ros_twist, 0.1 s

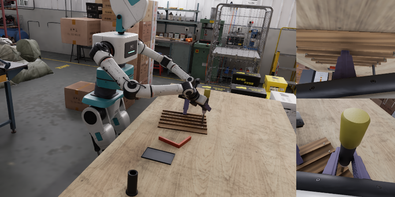R 672 -32 127, 42 68 -61, 85 -52 0, 30. L 532 53 27, 6 -74 -66, 96 23 -17, 0. Base. Camera 757 -1478 678, -29 89 -35, 94 33 7

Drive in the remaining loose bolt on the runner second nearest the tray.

right_twist: {linear: {x: 0.000, y: 0.000, z: 0.000}, angular: {x: 0.00, y: 0.00, z: 0.00}}
right_gripper: {position: 0.000}
left_twist: {linear: {x: 0.000, y: 0.000, z: 0.000}, angular: {x: 0.00, y: 0.00, z: 0.00}}
left_gripper: {position: 0.000}
cmd_vel: {linear: {x: 0.000, y: 0.000}, angular: {z: 0.00}}
